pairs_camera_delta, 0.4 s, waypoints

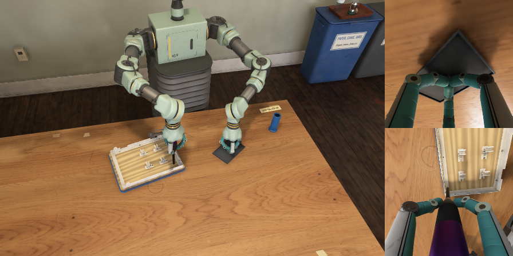R -83 86 1284, -4 67 75, 19 -73 66, 24, tips 0 -22 144, 17 8 144, -17 8 144. L 191 114 1490, -1 82 57, 86 -29 43, 0, tips 0 9 131, 7 -4 131, -6 -4 130. Base. Camera 1165, 2 -68 -73

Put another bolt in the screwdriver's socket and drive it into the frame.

R: position x=+0 y=+0 z=-1 rotation rx=+0.0 ry=+0.0 rz=-0.1 grip=-15 thumb thumb_x=+2 thumb_y=+25 thumb_z=-15 index index_x=-31 index_y=-21 index_z=-28 middle middle_x=+22 middle_y=-14 middle_z=-15 | L: position x=+1 y=-5 z=-6 grip=-1 thumb thumb_x=+0 thumb_y=-1 thumb_z=+0 index index_x=-2 index_y=+1 index_z=-1 middle middle_x=+1 middle_y=+1 middle_z=-1 | base forward=+0 left=+0 turn_left=+0.0
